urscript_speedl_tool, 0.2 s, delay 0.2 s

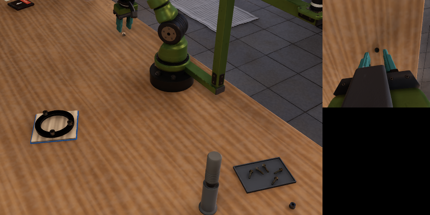R -168 756 1500, -15 97 20, 80 0 60, 40. Camera 802, 0 63 78, 100 0 0

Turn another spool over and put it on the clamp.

speedl(in_tool([-0.018, 0.002, 0.055, -0.02, -0.01, 0.00]), a=5)
rq_move(171)
